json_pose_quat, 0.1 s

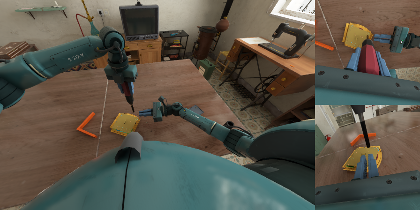R 466 10 75, 17 97 -18, 99 -17 0, 6. L 479 51 251, 0 0 -100, -34 -94 0, 33. Base. Camera 104 -15 583, 62 -12 -77, -20 -98 0
{"right": {"position": [0.466, 0.010, 0.075], "rotation": [0.413, -0.588, -0.493, -0.491], "gripper": 0.006}, "left": {"position": [0.479, 0.051, 0.251], "rotation": [0.001, -0.985, 0.171, 0.000], "gripper": 0.033}, "base": [0.000, 0.000, 0.000]}

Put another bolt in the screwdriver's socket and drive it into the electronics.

{"right": {"position": [0.474, 0.051, 0.067], "rotation": [0.364, -0.632, -0.531, -0.432], "gripper": 0.008}, "left": {"position": [0.494, 0.094, 0.240], "rotation": [0.002, -0.985, 0.171, -0.001], "gripper": 0.000}}
